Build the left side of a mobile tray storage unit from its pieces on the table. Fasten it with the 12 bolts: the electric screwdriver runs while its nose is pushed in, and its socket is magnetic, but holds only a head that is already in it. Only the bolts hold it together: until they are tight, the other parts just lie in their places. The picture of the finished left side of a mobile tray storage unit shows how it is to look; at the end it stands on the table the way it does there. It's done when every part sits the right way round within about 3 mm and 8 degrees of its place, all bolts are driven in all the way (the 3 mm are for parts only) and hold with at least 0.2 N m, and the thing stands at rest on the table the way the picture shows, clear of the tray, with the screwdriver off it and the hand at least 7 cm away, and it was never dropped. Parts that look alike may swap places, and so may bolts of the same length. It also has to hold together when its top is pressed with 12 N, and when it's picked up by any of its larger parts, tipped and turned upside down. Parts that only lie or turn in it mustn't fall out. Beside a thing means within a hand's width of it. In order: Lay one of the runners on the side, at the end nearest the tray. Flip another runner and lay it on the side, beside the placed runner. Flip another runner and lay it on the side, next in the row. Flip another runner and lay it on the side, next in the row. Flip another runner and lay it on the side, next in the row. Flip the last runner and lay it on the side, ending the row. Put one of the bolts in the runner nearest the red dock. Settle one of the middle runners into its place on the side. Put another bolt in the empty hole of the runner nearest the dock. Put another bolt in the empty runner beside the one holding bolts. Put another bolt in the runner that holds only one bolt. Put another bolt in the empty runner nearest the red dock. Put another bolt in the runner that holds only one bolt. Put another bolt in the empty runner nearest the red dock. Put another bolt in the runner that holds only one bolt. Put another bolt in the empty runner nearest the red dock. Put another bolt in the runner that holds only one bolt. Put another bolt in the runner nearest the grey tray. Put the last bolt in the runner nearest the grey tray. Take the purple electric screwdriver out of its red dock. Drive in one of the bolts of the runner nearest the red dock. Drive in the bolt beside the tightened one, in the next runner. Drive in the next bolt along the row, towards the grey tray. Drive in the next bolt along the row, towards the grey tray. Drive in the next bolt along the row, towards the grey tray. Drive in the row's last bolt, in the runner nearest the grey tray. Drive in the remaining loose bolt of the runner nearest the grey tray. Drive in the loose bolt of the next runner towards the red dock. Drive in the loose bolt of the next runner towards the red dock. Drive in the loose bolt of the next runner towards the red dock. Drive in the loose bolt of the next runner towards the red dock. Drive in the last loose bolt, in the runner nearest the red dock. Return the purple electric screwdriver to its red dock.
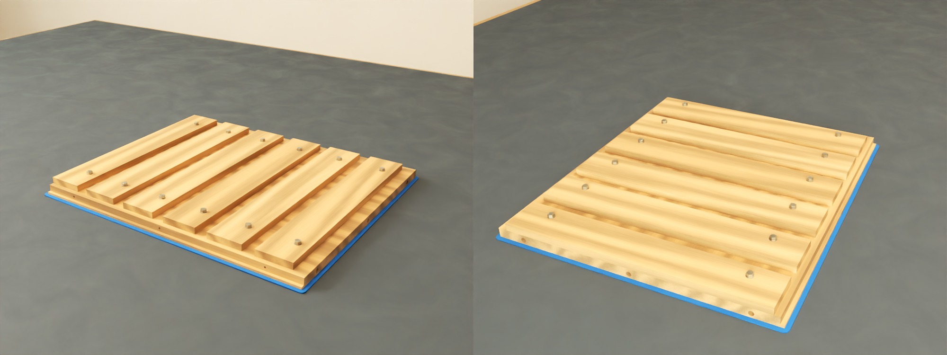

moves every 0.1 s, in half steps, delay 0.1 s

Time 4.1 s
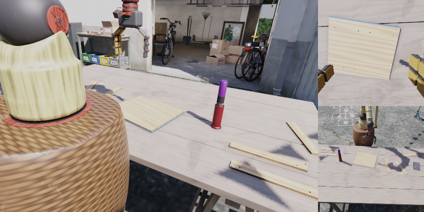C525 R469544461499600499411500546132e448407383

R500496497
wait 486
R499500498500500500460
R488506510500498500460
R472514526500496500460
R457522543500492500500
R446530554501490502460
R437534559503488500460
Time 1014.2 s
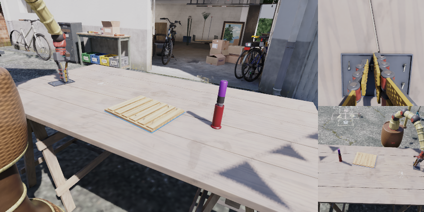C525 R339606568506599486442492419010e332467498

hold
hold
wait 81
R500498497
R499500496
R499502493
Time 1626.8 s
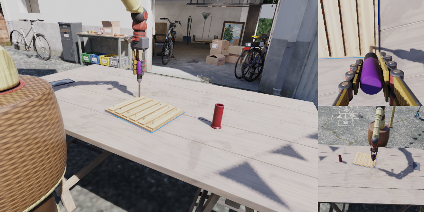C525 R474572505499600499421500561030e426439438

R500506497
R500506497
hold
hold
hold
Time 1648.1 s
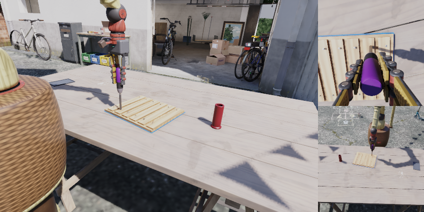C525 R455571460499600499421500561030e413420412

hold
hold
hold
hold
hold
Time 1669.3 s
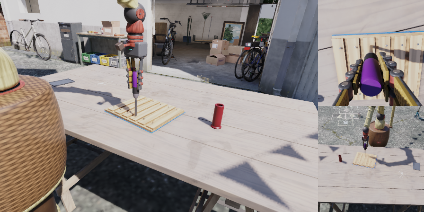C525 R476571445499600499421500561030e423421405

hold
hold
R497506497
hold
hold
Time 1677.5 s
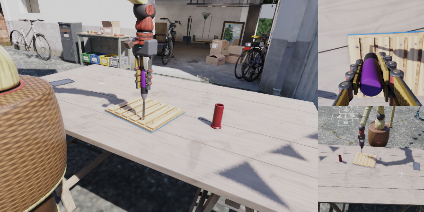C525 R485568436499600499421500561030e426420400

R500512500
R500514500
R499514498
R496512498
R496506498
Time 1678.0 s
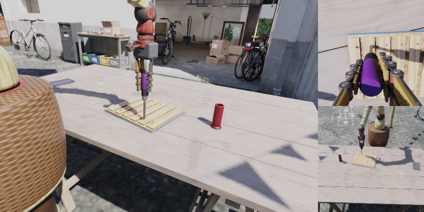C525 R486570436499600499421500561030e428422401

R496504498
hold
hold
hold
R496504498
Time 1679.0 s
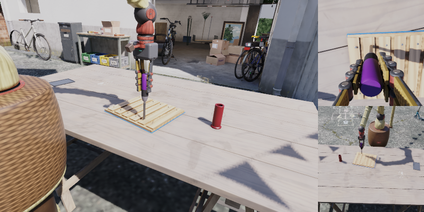C525 R486571437499600499421500561030e428422402

R496504498
hold
hold
hold
hold
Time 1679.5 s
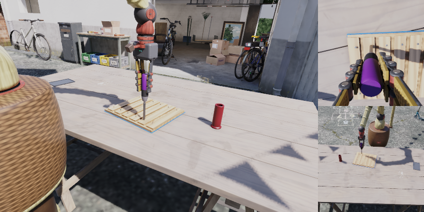C525 R486571437499600499421500561030e428422402

hold
R496504498
hold
hold
hold
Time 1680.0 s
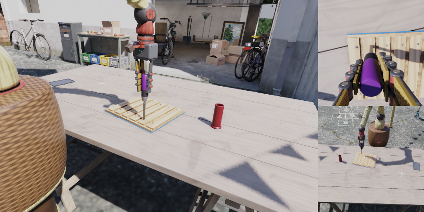C525 R486571437499600499421500561030e428422402

R497504497
hold
hold
R496504498
hold
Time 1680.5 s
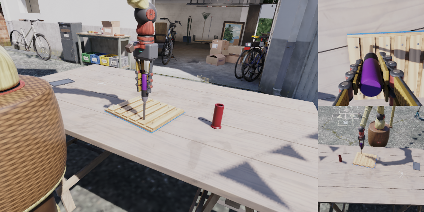C525 R486571436499600499421500561030e428422402

hold
hold
hold
hold
R496504498
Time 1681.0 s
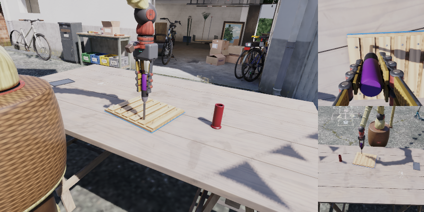C525 R486571437499600499421500561030e428422402

hold
hold
R496504498
hold
hold
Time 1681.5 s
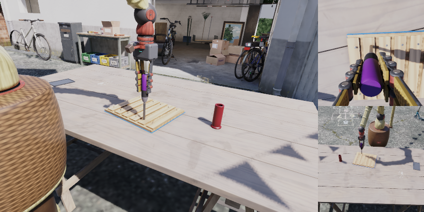C525 R486571437499600499421500561030e428422402

hold
R496504498
hold
hold
R497504497
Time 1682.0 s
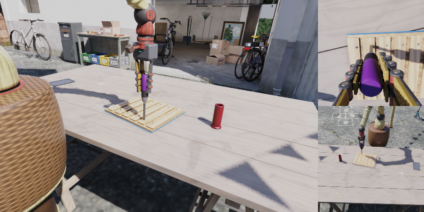C525 R486572437499600499421500561030e428422402

hold
hold
R496504498
hold
R496504498
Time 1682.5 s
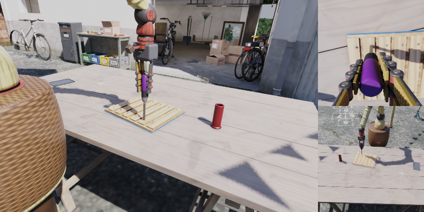C525 R486572437499600499421500561030e429422402

hold
hold
R496506498
hold
R496504498
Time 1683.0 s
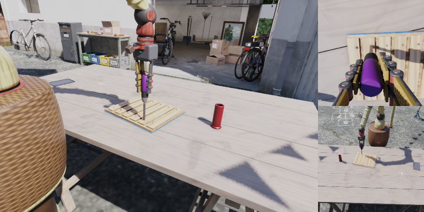C525 R486572437499600499421500561030e429423402

hold
hold
hold
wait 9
R496500498
R495486497
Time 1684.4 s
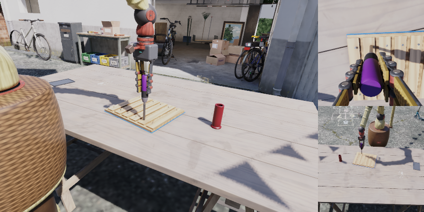C525 R486572437499600499421500561030e429423402

R496472495
R507464489
R523462481
R539480468
R546496462
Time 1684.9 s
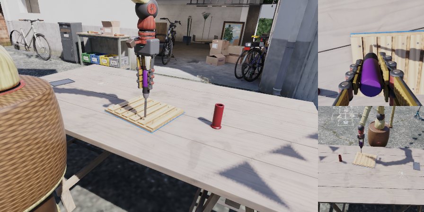C525 R488566435499600499421500561030e427420399

R538504471
R522504482
hold
hold
hold
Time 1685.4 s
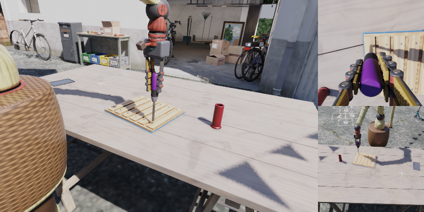C525 R497567428499600499421499561030e432422397

hold
hold
R500496500
hold
hold
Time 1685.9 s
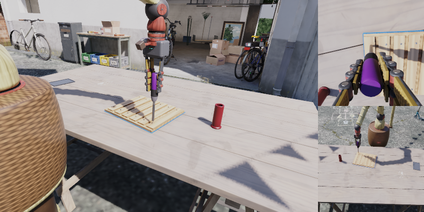C525 R496567428499600499421500561030e432422397

hold
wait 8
R497500500
R498506501
R498512501
R499516498
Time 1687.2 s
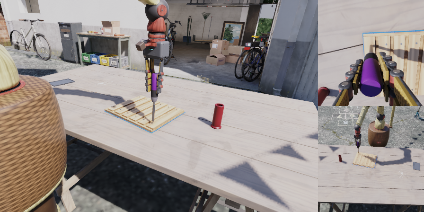C525 R496568429499600499421500561030e432423398

R497518497
R496516498
R497510500
R497506500
R496504498
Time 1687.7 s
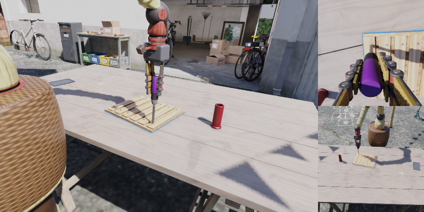C525 R497571429499600499421500561030e434424399

hold
hold
hold
hold
hold
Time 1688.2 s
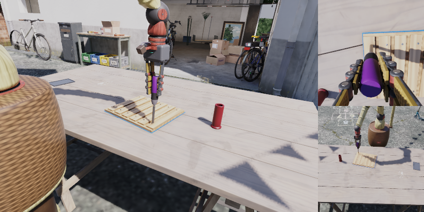C525 R497571429499600499421499561030e434424399

hold
hold
R496504498
hold
hold
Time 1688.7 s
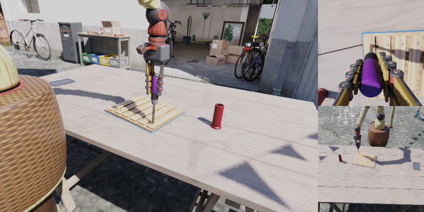C525 R497571429499600499421499561030e434424399

R496504498
hold
hold
hold
R496506498
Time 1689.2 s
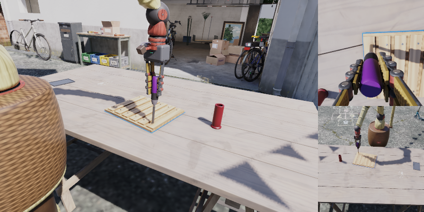C525 R497571429499600499421499561030e434424399

hold
R496504498
hold
hold
hold
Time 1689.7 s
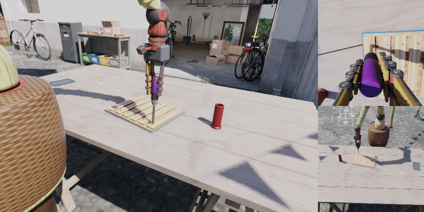C525 R497571429499600499421500561030e434424399

hold
hold
R496506498
hold
R496504498
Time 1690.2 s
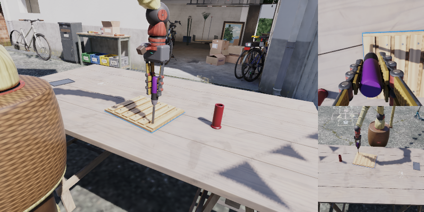C525 R497571429499600499421500561030e434424399

hold
hold
hold
hold
hold
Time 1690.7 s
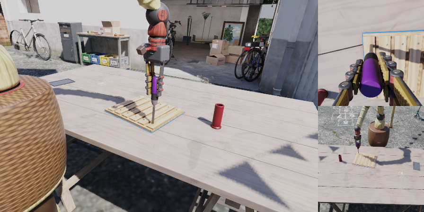C525 R497571429499600499421500561030e434424399

hold
hold
hold
R496504498
hold
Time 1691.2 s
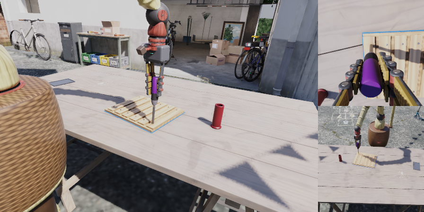C525 R497572429499600499421499561030e434424399

hold
R495504497
hold
R496504498
hold
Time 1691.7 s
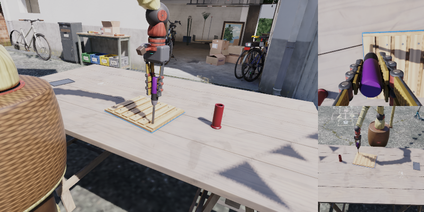C525 R497572429499600499421500561030e434424399

hold
hold
R495504497
hold
hold
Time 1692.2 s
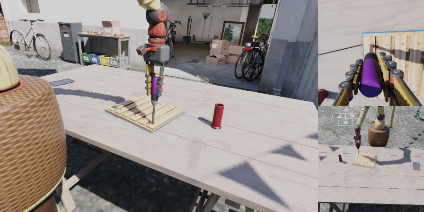C525 R497572429499600499421500561030e434425399

R496504498
hold
hold
R496504498
hold
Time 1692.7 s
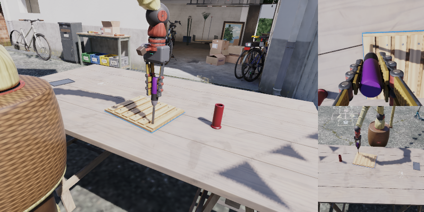C525 R497572429499600499421500561030e434425399

hold
hold
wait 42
R495500497
R495484497
R497468497
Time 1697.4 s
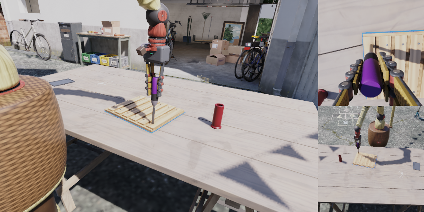C525 R497572429499600499421500561030e434425399

R503456495
R516444497
R535434502
R553426505
R564424509
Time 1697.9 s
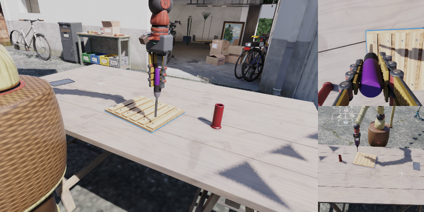C525 R499562429499600499421500561030e431420396

R569424508
R569424505500502500500
R573426505502506499500
R581436504500514497500
R588450503500520497500
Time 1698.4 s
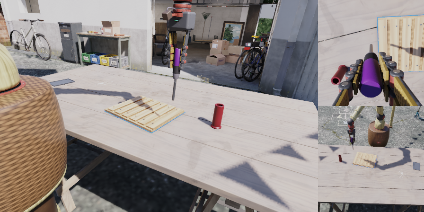C525 R517543431498600499422499562030e436420396

R595466505500528497500
R599480507502532496500
R594494508502534496500
R586502507502532496500
R572506503502524496500
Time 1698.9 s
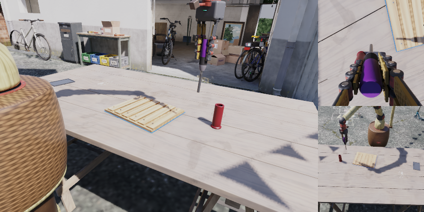C525 R543534432499600500438499578030e451430398

R561512499502514496500
R554520500502508496500
R550522501
R539520504
R528512503
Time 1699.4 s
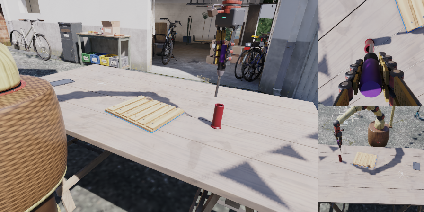C525 R563540433501600501452499588030e464444400

R511504501
hold
hold
hold
hold
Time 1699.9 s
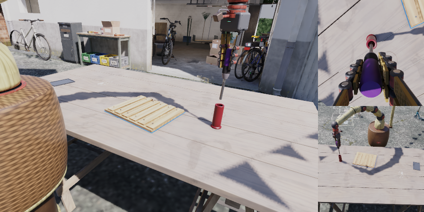C525 R567542434501600501451500587030e467448401

hold
hold
hold
hold
hold
hold
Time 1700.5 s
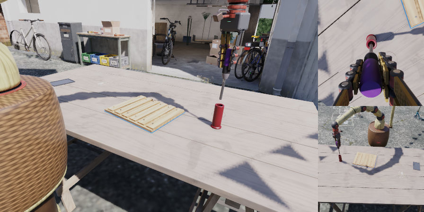C525 R567542434501600501451500587030e467448401

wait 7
R497502500
R497512503
R497522503
R497526503
R497528500
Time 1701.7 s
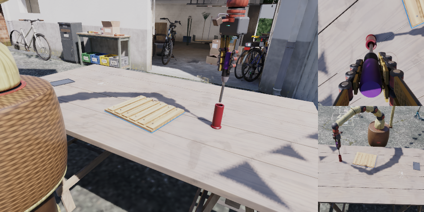C525 R567546434501600501451500587030e468450401

R499530498
R497536497
R494542499
R493548501
R494550499
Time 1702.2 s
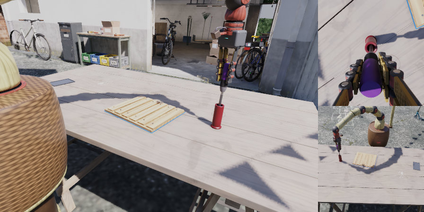C525 R567558435501600501451499587030e470454402

R493548498
R492540499
R493530501
R494524499
R496514498
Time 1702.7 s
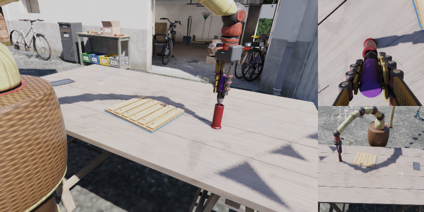C525 R566569435501600501451500587030e472459403

hold
hold
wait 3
R499496498
R499500496
R501504494
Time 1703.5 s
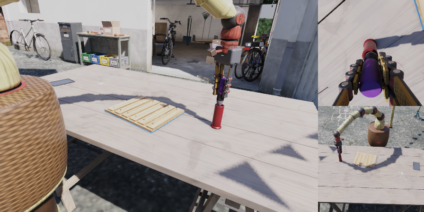C525 R566572435501600501451500587030e472461403

R499506496
hold
hold
R496496498
hold
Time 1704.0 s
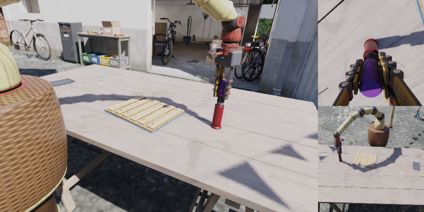C525 R567574434501600501451499587030e473462403

hold
hold
R497496500499500498530
hold
R496496498500500500500
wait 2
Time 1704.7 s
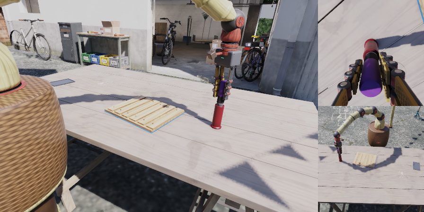C525 R567574434502600501451500587037e473462403

R497496500
hold
hold
R496492498
R496474498
